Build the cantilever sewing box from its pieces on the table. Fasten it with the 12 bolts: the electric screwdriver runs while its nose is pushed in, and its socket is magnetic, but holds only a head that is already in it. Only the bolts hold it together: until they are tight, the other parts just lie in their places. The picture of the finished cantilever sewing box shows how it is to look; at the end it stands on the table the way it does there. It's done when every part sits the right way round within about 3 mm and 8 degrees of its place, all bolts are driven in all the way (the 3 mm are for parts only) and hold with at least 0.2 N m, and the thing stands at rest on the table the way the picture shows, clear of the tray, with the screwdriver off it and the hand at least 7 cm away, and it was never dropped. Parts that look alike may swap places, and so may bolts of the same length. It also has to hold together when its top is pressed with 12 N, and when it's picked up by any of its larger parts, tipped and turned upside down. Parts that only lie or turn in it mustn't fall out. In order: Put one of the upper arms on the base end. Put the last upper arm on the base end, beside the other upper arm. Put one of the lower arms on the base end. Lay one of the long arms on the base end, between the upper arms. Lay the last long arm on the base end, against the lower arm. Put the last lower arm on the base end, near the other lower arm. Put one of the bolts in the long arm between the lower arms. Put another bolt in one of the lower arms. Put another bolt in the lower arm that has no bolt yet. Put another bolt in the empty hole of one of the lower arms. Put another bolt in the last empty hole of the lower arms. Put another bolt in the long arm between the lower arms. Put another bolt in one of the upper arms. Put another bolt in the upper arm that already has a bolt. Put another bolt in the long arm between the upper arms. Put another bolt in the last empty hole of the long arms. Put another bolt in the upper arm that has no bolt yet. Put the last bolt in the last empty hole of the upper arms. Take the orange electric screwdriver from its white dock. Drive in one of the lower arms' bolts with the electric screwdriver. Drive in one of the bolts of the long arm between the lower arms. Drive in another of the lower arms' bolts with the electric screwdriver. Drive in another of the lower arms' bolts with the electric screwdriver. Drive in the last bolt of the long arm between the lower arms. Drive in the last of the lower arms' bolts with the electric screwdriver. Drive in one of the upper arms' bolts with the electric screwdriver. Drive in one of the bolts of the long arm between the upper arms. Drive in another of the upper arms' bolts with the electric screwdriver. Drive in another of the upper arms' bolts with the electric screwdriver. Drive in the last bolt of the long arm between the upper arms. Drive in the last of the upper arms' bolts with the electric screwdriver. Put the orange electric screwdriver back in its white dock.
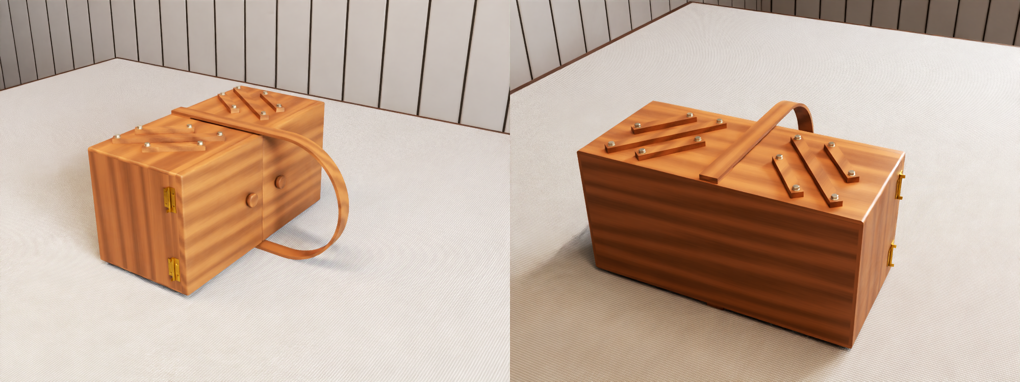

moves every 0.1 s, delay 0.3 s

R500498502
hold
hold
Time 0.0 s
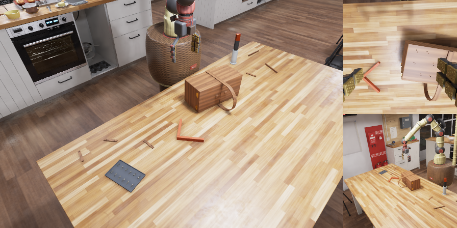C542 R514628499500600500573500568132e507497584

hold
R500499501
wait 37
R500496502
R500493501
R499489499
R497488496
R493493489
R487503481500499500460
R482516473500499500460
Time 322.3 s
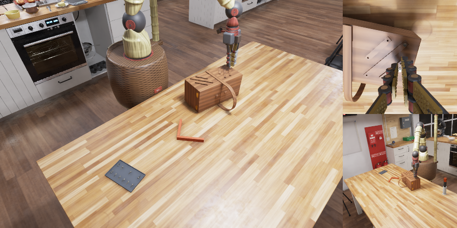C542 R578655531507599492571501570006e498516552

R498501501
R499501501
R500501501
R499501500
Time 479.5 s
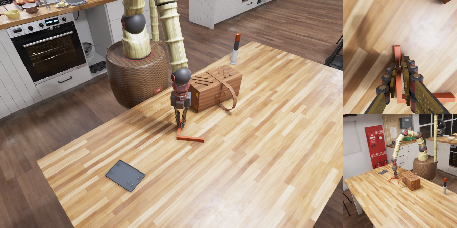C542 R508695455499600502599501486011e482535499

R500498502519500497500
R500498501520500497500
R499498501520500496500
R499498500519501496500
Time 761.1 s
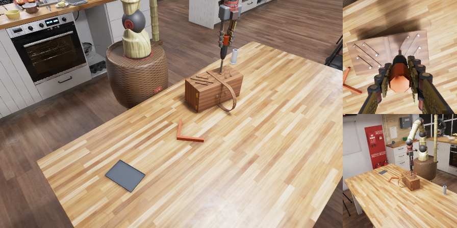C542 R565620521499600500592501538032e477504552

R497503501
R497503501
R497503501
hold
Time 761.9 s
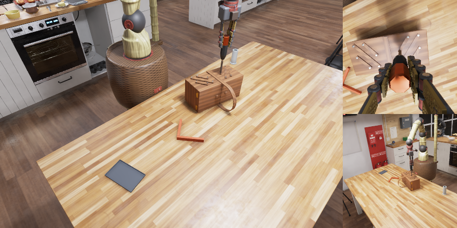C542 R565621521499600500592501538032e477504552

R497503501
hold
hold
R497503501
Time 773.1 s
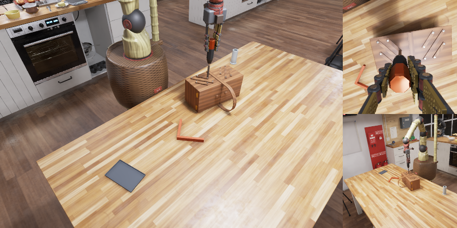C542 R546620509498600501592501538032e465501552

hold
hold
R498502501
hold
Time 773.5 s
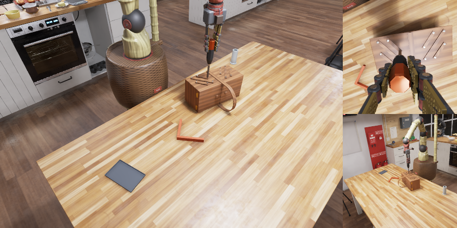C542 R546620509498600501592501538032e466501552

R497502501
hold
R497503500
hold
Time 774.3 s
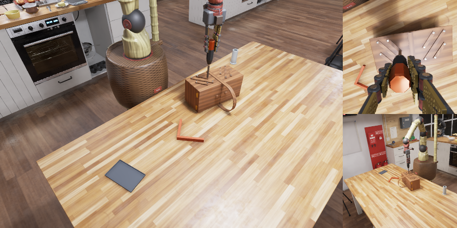C542 R546621509499600501592501538032e466501552

hold
R498503501
hold
hold
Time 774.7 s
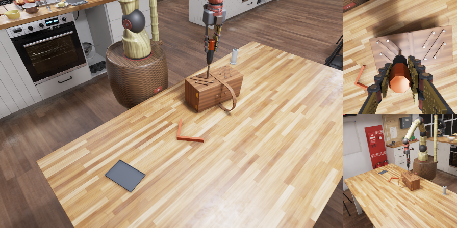C542 R546621509499600501592501538032e466501552

hold
hold
hold
hold
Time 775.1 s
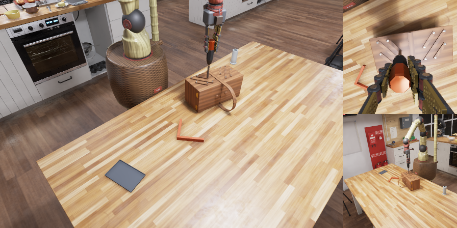C542 R546621510499600501592501538032e466501552

hold
R497503501
hold
hold
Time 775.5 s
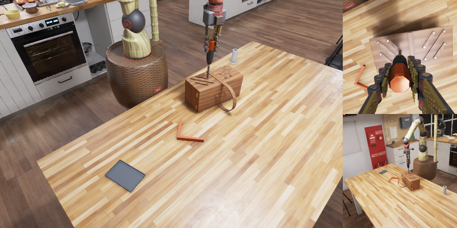C542 R546621510499600501592501538032e466501552

hold
R498502500
hold
hold
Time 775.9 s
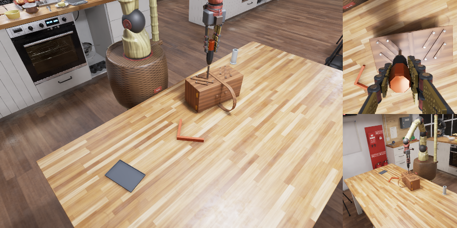C542 R546621510499600500592501538032e466501552

R497503501
hold
hold
R498502500500500500500
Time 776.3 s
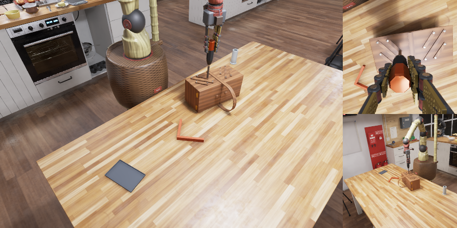C542 R546621510499600501592501538032e466502552

hold
R498503500
hold
hold
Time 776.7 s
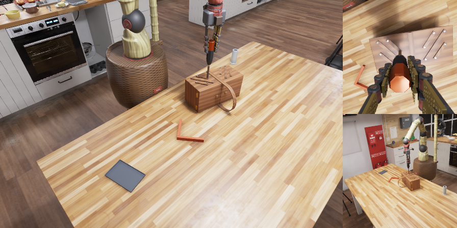C542 R546621510499600501592501538032e466502552

hold
hold
hold
hold
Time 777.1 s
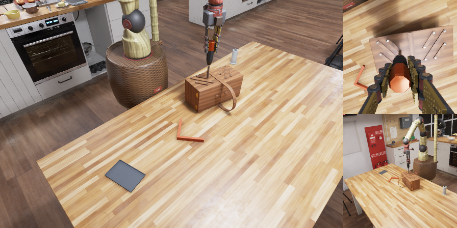C542 R546622510499600501592501538032e466502552

R497503501
hold
hold
R498502500
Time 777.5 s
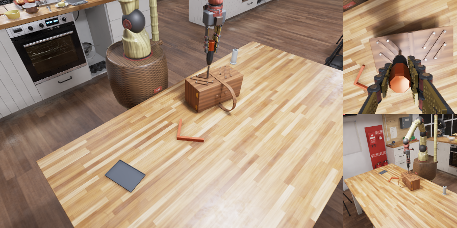C542 R546622510499600501592501539032e466502552

hold
R498503500
hold
hold
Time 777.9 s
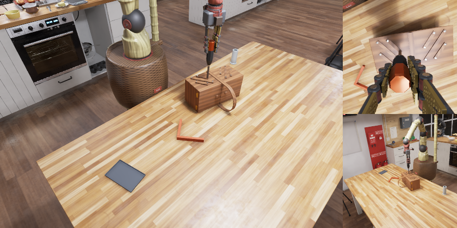C542 R546622510499600501592501538032e466502552

hold
hold
hold
hold
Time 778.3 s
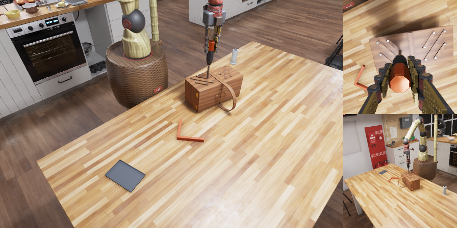C542 R546622510499600501592501538032e466502552

hold
hold
hold
hold
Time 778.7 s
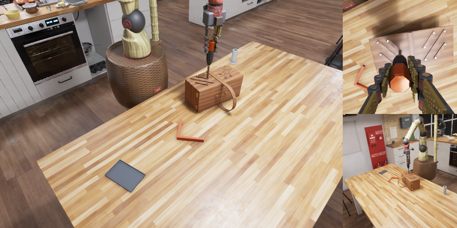C542 R546622510499600501592501538032e466502552

hold
R498502501
R498501501
R498498501
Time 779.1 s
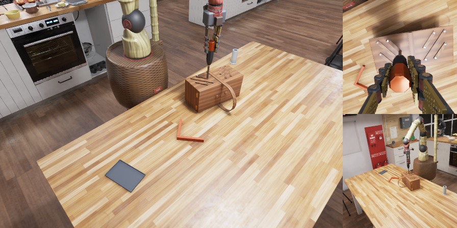C542 R546622510499600501592501538032e466502552

R497494501
R498490499
R500486497
R504484490
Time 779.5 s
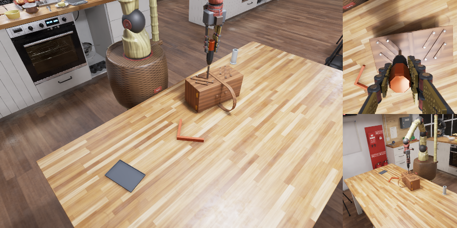C542 R546621510499600501592501538032e466502552

R508489482
R511496479
R511500480
R507501487
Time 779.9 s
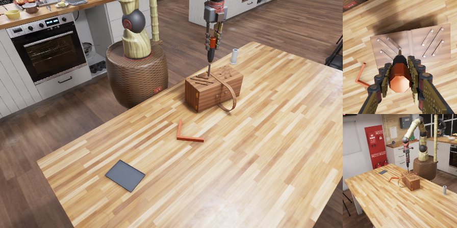C542 R547617507499600501592501538032e465501552

R502500494
R499498499
hold
hold
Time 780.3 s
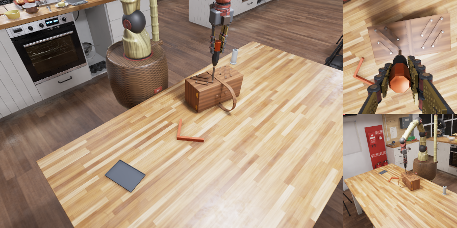C542 R551618500498600501592501538032e471503548

hold
hold
hold
hold
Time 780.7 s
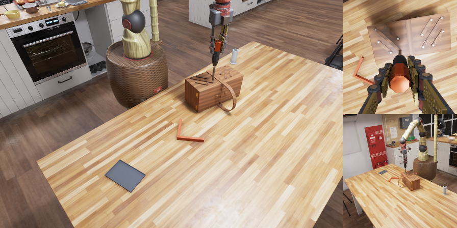C542 R551618500499600501592501538032e471503548

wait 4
R498498500
R498500500
R498502500
R499503500
R499504500
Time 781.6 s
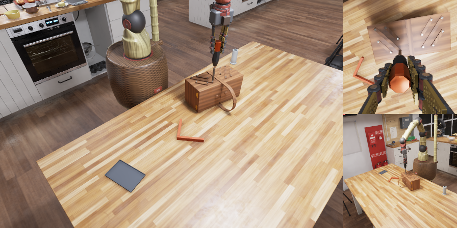C542 R551618500499600501592501538032e471503548

R499504499
R498503499
hold
R498502501
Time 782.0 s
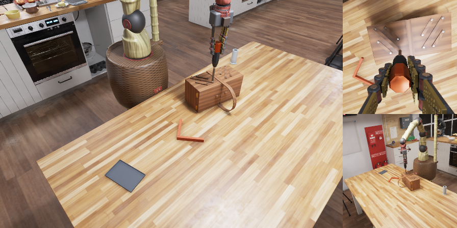C542 R551619500499600501592501538032e472503547

R498503501
hold
hold
hold
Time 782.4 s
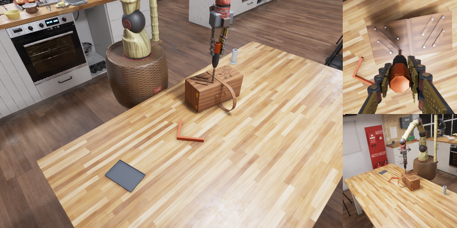C542 R551620500499600501592501538032e472503547

R497503501
hold
hold
hold
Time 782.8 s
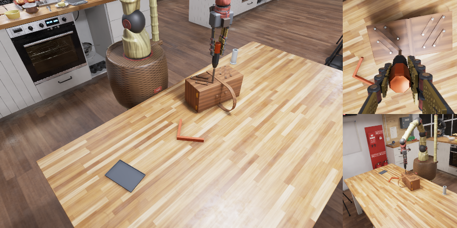C542 R551620500499600500592501538032e473503547

hold
R497503500
hold
hold
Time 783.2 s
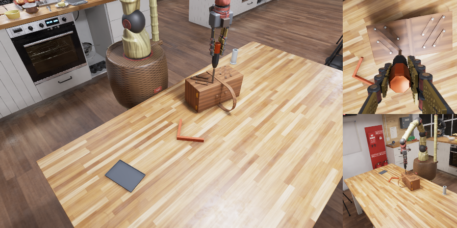C542 R551620500499600500592501538032e472503547

R498503501
hold
hold
hold
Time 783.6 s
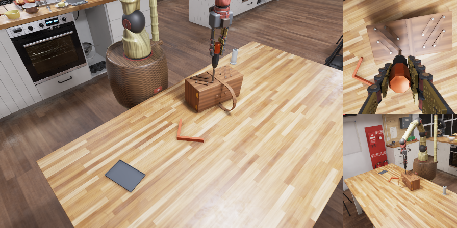C542 R551621500499600501592501538032e472503547

R497503501
hold
hold
hold
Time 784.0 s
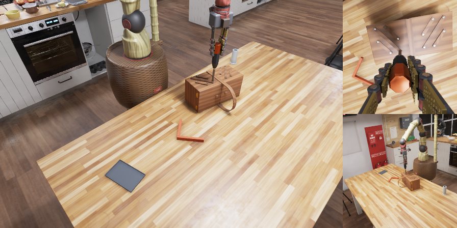C542 R551621500499600500592501538032e473503547

hold
R498503501
hold
R497503501
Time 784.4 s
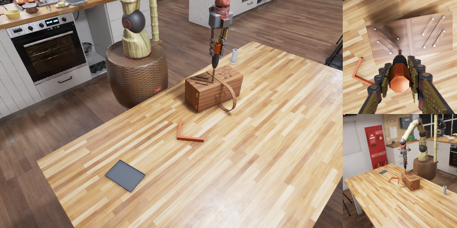C542 R551621500499600500592501538032e472503547

hold
R497503501
hold
hold
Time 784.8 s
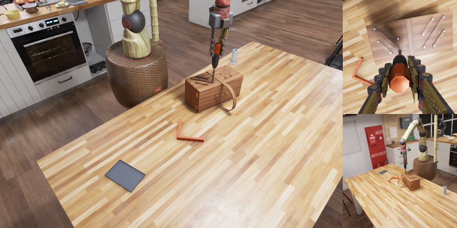C542 R551621500499600500592501538032e473503547

hold
R498503500
hold
R497503501
